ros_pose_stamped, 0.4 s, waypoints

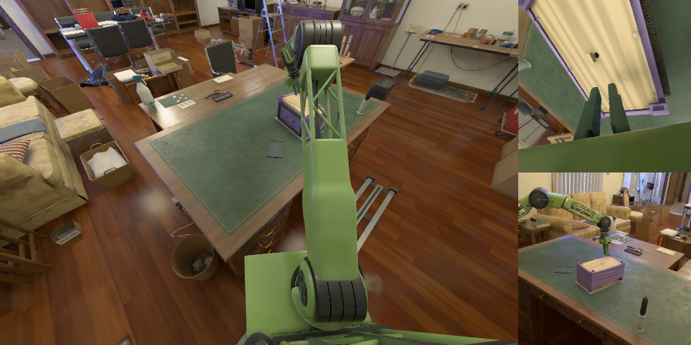R 1096 -158 204, 8 -34 -94, -23 91 -35, 14. Base. Head -5 50. Camera 17 188 737, 64 -6 -77, -9 -100 0
pose: {position: {x: 1.0958, y: -0.1579, z: 0.2037}, orientation: {x: -0.121, y: 0.976, z: -0.178, w: 0.017}}
gripper: {position: 0.0140}
base: {forward: 0.0000, left: 0.0000, turn_left: 0.000}
head: {pan: -0.088, tilt: 0.874}

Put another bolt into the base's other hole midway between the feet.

pose: {position: {x: 1.0234, y: -0.1160, z: 0.1964}, orientation: {x: -0.333, y: 0.898, z: -0.280, w: -0.061}}
